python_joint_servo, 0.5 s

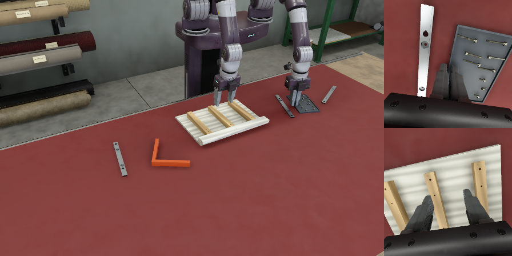R joints 10 28 41 82 -2 37 -7, 423 -257 835, -14 0 -99, 2 100 0, 56. L joints -15 40 51 53 -1 35 -3, 500 70 778, 2 1 -100, 33 94 1, 7. Torso joints 690. Base. Camera 1402 -952 1543, -71 40 -58, 48 88 1
right.servo_j([0.172, 0.490, 0.720, 1.423, -0.040, 0.643, -0.121])
right.gripper.move(0.056)
left.servo_j([-0.269, 0.694, 0.889, 0.918, -0.021, 0.619, -0.053])
left.gripper.move(0.007)
torso.move(0.690)
base.move(0.000, 0.000, 0.000)

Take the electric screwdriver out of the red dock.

left.servo_j([-0.270, 0.549, 0.876, 1.000, -0.018, 0.694, -0.057])
left.gripper.move(0.009)
